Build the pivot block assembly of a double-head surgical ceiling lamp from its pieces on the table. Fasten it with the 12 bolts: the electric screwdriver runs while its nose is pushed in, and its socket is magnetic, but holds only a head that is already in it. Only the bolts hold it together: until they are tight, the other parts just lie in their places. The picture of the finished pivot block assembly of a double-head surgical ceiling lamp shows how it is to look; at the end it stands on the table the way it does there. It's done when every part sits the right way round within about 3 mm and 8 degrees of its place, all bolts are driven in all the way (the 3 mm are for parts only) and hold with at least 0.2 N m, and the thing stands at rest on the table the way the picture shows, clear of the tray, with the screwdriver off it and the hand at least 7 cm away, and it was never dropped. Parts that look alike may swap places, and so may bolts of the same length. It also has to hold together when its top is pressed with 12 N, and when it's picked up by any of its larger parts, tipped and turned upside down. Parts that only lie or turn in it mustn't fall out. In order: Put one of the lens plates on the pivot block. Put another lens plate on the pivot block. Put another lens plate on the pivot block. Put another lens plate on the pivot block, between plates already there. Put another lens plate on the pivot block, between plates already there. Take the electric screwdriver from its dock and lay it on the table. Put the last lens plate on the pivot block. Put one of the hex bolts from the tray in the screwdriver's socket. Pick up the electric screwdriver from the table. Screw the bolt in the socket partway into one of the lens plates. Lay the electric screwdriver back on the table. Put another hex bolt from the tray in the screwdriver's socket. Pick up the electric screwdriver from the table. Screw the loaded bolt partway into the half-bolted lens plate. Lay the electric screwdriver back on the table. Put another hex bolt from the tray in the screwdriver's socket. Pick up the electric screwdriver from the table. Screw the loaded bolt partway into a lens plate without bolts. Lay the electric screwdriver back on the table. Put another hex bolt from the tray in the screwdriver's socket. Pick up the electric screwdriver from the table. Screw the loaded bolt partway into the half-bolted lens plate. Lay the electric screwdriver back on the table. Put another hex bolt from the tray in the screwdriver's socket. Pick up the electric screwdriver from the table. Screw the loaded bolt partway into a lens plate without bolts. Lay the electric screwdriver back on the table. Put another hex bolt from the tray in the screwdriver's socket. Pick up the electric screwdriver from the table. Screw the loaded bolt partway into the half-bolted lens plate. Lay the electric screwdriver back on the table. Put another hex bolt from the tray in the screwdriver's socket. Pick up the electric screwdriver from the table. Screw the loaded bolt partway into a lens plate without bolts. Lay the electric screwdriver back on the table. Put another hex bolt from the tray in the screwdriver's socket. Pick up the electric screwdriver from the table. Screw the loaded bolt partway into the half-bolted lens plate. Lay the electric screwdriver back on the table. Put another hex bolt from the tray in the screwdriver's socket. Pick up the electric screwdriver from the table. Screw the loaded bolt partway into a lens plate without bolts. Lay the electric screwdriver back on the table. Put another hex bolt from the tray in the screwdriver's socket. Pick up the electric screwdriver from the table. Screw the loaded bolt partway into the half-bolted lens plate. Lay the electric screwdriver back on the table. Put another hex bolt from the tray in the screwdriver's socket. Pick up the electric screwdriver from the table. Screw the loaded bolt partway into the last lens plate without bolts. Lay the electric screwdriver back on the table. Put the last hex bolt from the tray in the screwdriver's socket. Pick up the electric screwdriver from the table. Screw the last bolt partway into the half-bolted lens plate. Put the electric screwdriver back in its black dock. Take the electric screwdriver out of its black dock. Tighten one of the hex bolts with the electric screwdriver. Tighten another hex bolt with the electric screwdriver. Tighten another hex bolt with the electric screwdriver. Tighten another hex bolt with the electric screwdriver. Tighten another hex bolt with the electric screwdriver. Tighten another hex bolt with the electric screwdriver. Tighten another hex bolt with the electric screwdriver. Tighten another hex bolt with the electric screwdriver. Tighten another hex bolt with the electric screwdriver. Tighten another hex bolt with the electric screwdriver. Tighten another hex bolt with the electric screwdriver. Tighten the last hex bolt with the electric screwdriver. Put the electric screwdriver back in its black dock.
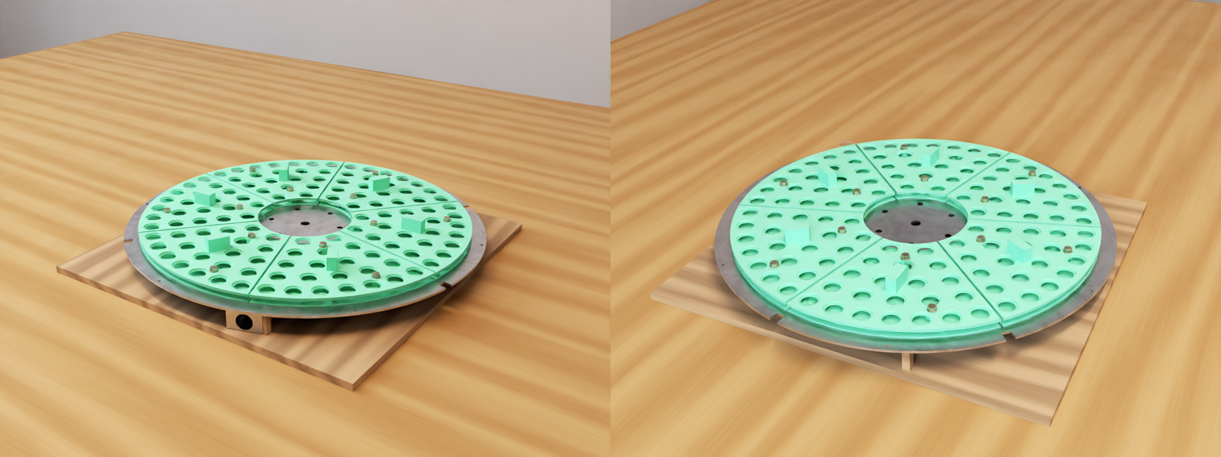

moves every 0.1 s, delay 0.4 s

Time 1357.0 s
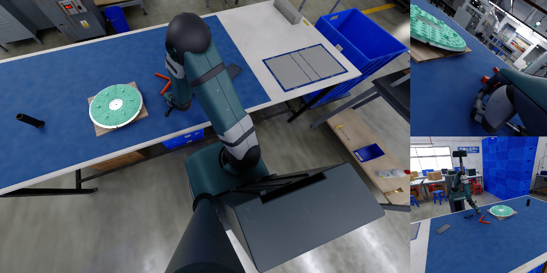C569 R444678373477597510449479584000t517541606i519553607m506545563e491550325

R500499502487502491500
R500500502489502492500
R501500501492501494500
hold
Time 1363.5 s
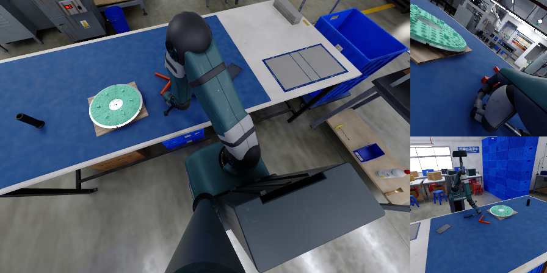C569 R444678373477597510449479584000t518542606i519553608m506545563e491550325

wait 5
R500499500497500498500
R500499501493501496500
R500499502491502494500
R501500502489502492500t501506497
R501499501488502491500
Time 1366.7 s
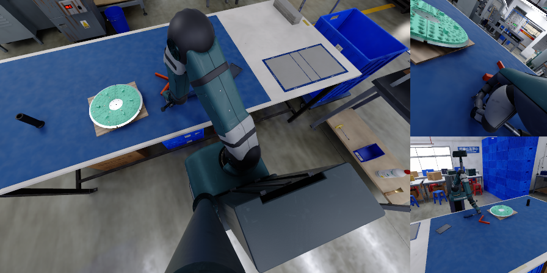C569 R444678373484599500450492586000t518542605i519553607m506543568e492548323

R499500499m500500502
R498500499m500501502
R496499498500499500500
R494498497500498500500
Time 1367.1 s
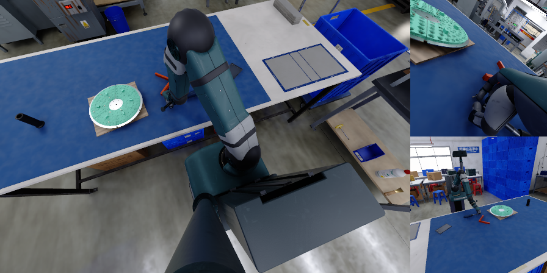C569 R444678373484599500450492586000t518536606i518559608m506543572e492548323

R494494497
R495490497500499500500
R497485498
R498483498
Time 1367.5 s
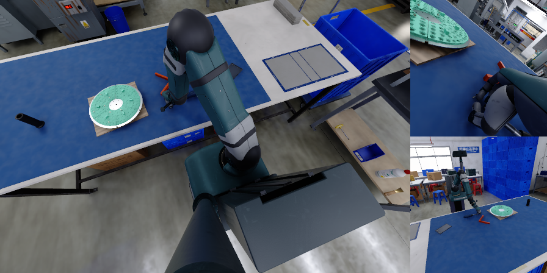C569 R443678373484599500449492586001t518535606i518559608m506544574e492548323

R499488499
hold
R500499500
hold
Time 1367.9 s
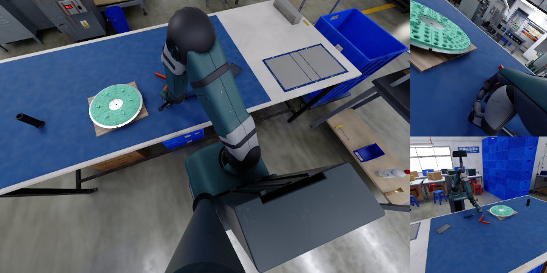C569 R441674372484599500448492585001t518535606i518559608m506544574e493545320

hold
hold
hold
hold
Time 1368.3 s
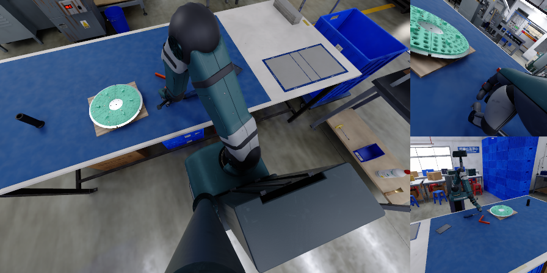C569 R441671372484599499448492585001t518535606i518559608m506544574e495543319

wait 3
R502500501500499499500t500498500i500501500
R509500504500499496500
R514499507499498494500
R515499507499498493500
R512499505499498495500
hold
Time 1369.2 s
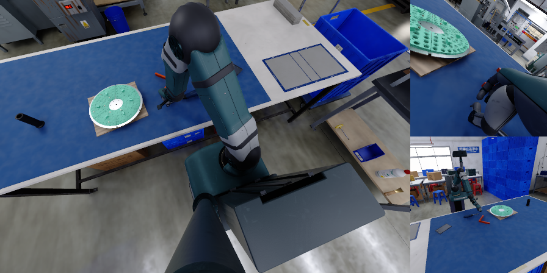C569 R442671372485599499447492584002t518535606i518559608m506544574e495543319

R503500501500500499500
hold
hold
hold
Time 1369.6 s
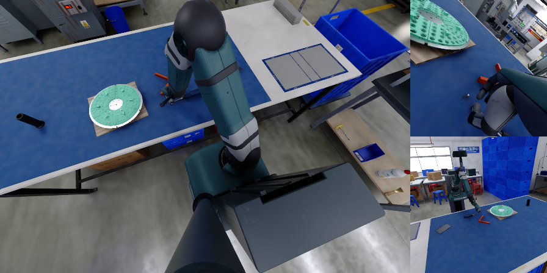C569 R447670374493600498445498583003t518534606i518560608m506544574e497542319

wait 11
Rt500498500i499503499
R496499502500497498500t499487501i498514499
R490499504501494496500i498514500
R488500504502492495500
R489500504502493496500t499495500
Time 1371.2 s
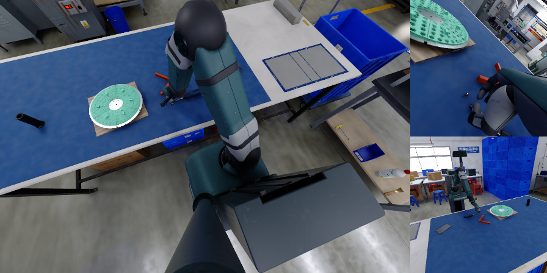C569 R447670374493600498445498583003t518534606i518560608m506544574e497542319

R492499503501495497500t500498499
hold
hold
hold
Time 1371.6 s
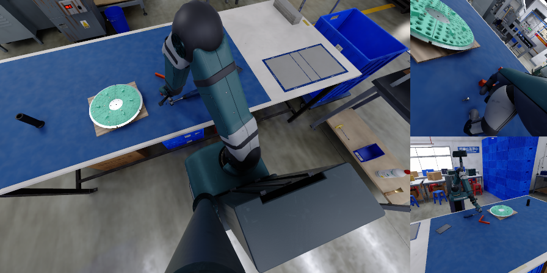C569 R444670376499600499438500578023t517521607i516574608m506544574e496543319

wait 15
R500498499t499494504i499507504
R501492498499500499500t499489512i499515516
R502487495496499497500t499483517i499519517
R503489488492499493500t499486513i500513511
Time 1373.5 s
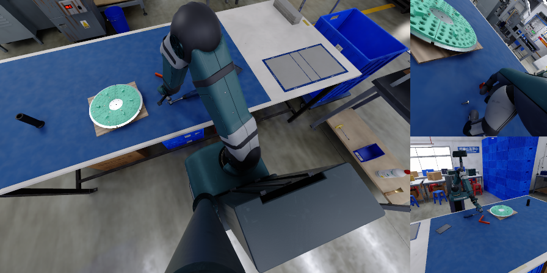C569 R443670376501600500435501576024t517520606i516574608m506544574e495544320

R503497483489498490500t500490507
R503505485490498491500t501496502
R502511490493499494500t500498501
R501513494496500497500t500499500
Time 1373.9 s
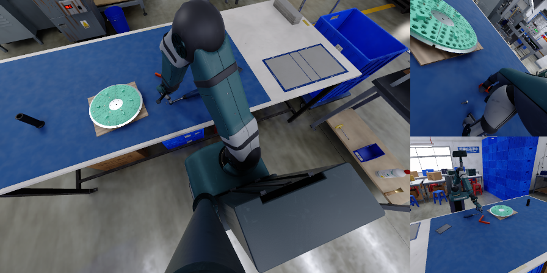C569 R443667374504600496435506576047t516506621i515592624m506544574e496542318

R501511498t499499500
R504506500
R507502501500501500500
R508500500
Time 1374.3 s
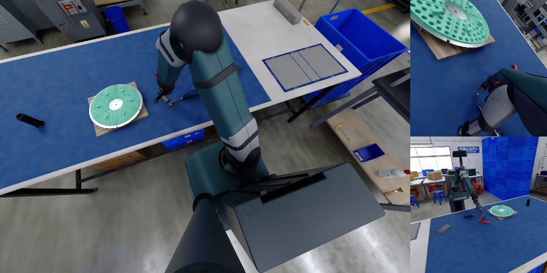C569 R445669368515598484435522573054t516500625i515594625m506544574e496542317

R508499500500501500500
R506496500500501500500
R503493501
R500488503503501503500
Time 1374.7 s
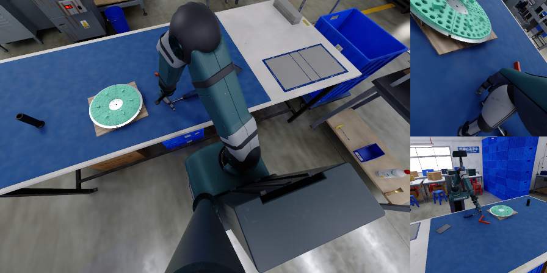C569 R447672368515597483436523573055t515499625i515594625m506544574e495543319

R498487505507501506500t500504500i500495498
R497494508511500510500t500509495i500488488
R495504511513500511500t500511489i500487485
R495509512510501508500t500512484i501489485
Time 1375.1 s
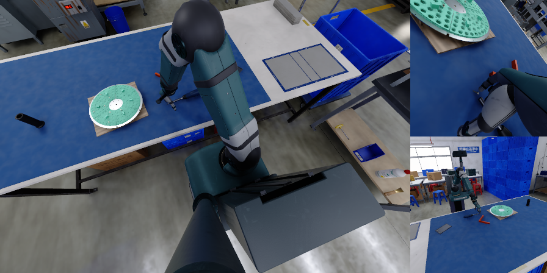C569 R449670368515597483437522574055t515499625i515594625m506544574e497542318

R496509509505501504500t501509486i502490492
R498505505t501512491i501490497
R499502502501500501500t501511496i501490499
Rt501513499i501488500
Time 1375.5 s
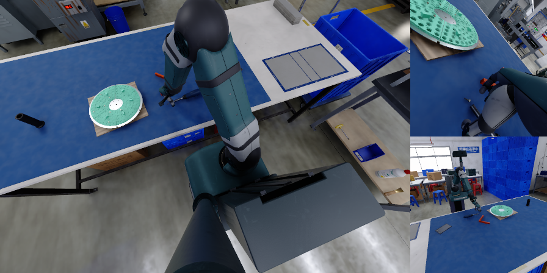C569 R446668373501600499436502576037t515510618i515580613m506544574e498540317

Ri501492500
hold
Rt501504500i501496500
Ri500499500
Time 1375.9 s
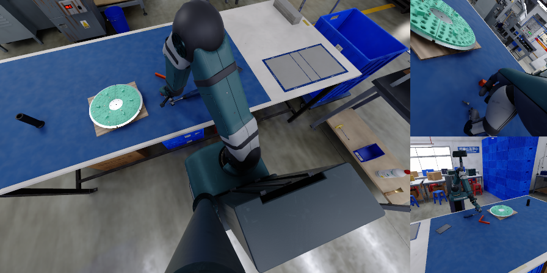C569 R445670375499600502436498577018t517523607i517568608m506544574e496543319

Rt500498498i501495498m500500499
Rt500504496i501491495m500500497
Rt501510494i503486492
Rt501512495m500500497
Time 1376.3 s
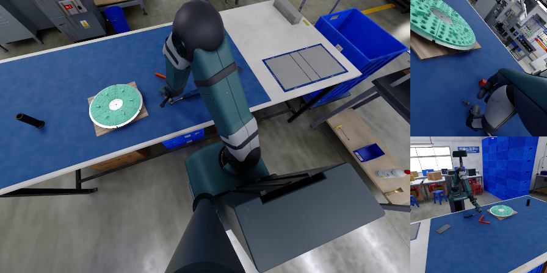C569 R445670375499600502436498577006t518531607i518561608m506544574e496543319

Rt500495503i498507504m500499500
Rt499496504m500500503
R500501500
R497505499
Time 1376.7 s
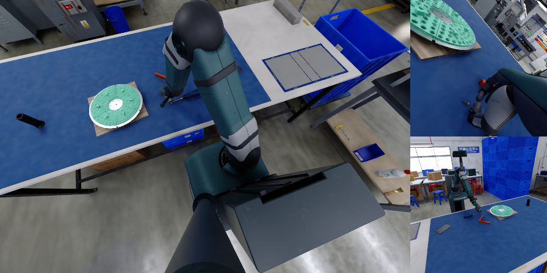C569 R445670375499600502436498577000t518537603i521550602m506544572e496543319

R494510497500499500500
R493514497500498500500
R494515498
R497513499500499500500
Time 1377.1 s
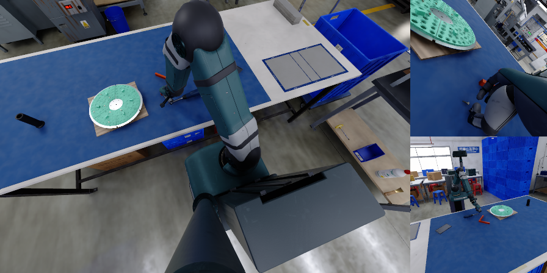C569 R445671375499600502436498577003t517534606i518559608m506544574e496543319

R499511499
R500508499
R500506499
R500503500
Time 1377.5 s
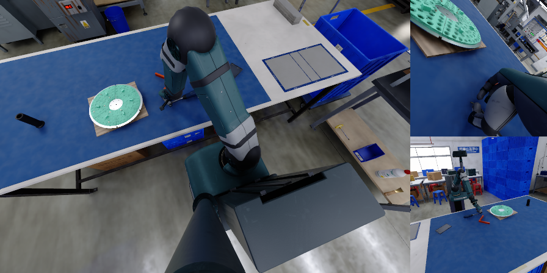C569 R443676374499600501435498576003t517534606i518560608m506544574e493546321

hold
hold
Rt501500501i500501501
hold
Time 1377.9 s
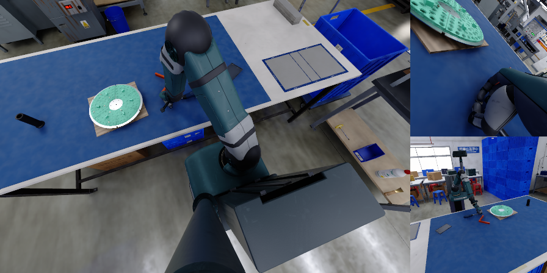C569 R443679374499600502434498575003t517534606i518560607m506544574e491548323

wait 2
Ri500500501
Rt501501500i500499500
Rt500504499i500497499m500500497
Rt501504498i501496498
R501502500m500500497
R501502500t500502499m500500497
Rm500500497
Rt500501500m500500497
Ri500499500m500500497
R500501500t500501500m500500497
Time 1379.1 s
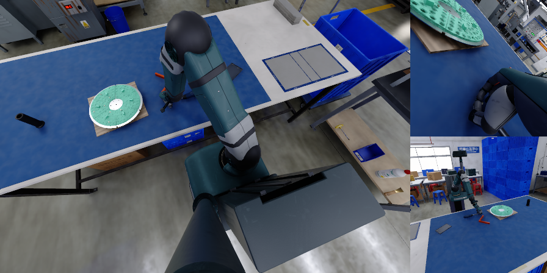C569 R443679374499600502434498575000t518538605i519556606m506544571e491549323

Ri500498501m500500497
Rt500501500m500500497
Rt500501500m500500497
Rt500502500i500498500m500501498
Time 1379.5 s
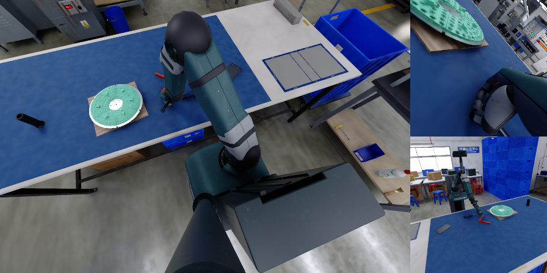C569 R443679374499600502434498575000t518539604i519556605m506544568e491549323

hold
Rm500501499
hold
hold
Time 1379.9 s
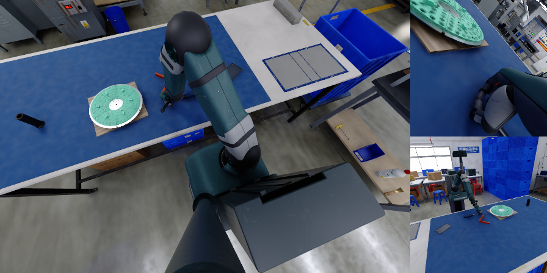C569 R442679374499600502434498575000t518540604i519554606m507544564e491549323

hold
R501499499
R501496499
R500493500t500502499i500498499
R500492500
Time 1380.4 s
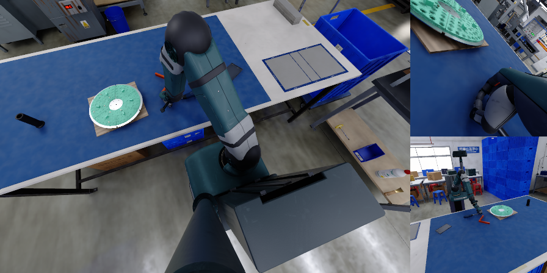C569 R442679374499600502434498575000t518540605i519554606m507545563e491549323

R500495500
hold
hold
hold
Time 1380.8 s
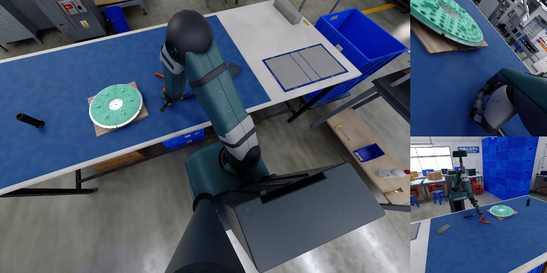C569 R443678374499600502434498575000t518540605i519554606m507545562e492548323

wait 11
Ri500497499
R500499501500501501500
R498495505500503503500
R496493510500506505500t500503499
R493495515500509508500
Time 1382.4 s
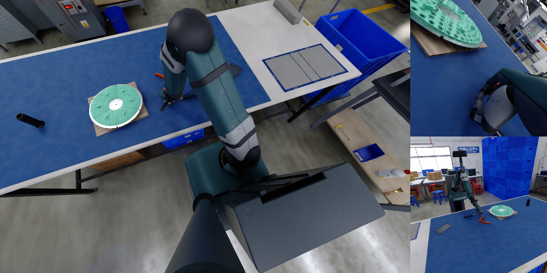C569 R443677373499600502434498575000t518540605i519554606m507545562e492547322

R492499517500510510500
R494501515500509509500
R496500510500506506500
R499500504500503503500
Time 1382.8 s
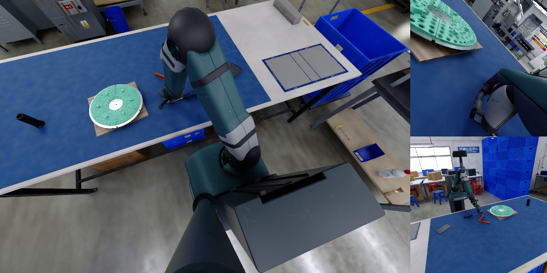C569 R441675376494600502439495579000t518540605i519553607m507545562e493547322

R500500501
hold
hold
hold
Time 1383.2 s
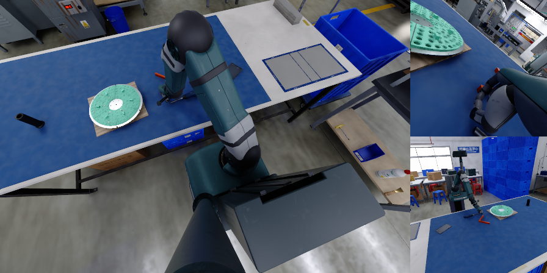C569 R438675382483599503449489585000t518540605i519553607m507545562e492549325

hold
hold
hold
Ri501497498
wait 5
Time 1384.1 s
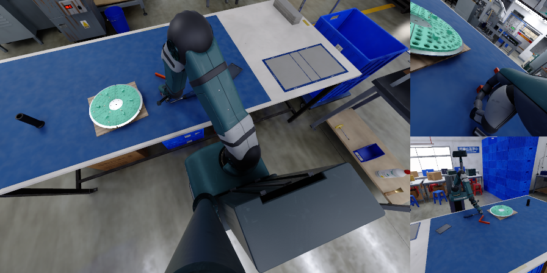C569 R438675382483598503450489586000t518540605i519553607m507545562e492549325

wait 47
Rt501503499
hold
hold
hold
hold
hold
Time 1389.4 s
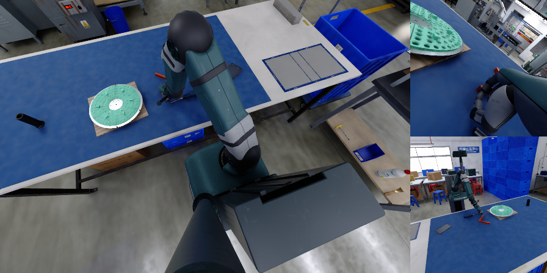C569 R438675382483598503450489586000t518541605i520553607m507545562e492549325

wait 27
Rt500502499
hold
hold
hold
hold
hold
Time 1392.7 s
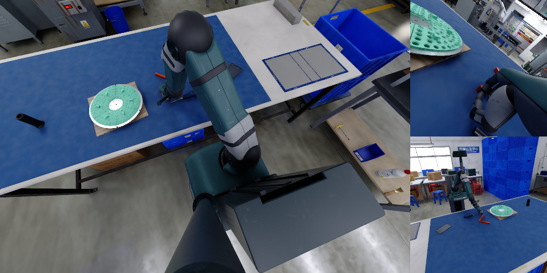C569 R438675382483598503450489586000t518541605i520553607m507545562e492549325

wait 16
R502498502499503502500
R504497504498505504500
R503498504499504503500
hold
hold
hold
hold
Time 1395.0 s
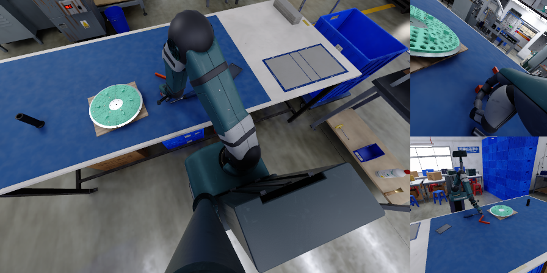C569 R439674382480598502453488588000t518541605i520553607m507545562e492549325

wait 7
R501500499499500500500t501504498i501495497
R502501496496501498500t501505498i501494497
R502502494494501497500i501494496
R502502493493501496500
R503502493492501495500
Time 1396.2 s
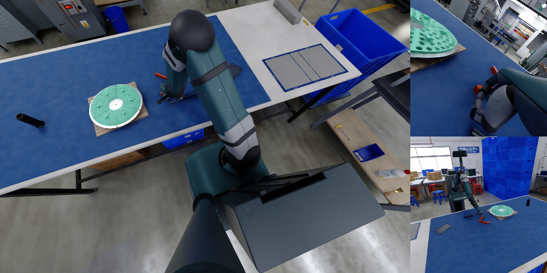C569 R439674383479598502454488588000t518541605i520553607m507545562e493549325

R503502493491501495500
R503503492491502495500
R503503492491502494500
R503502492492501494500
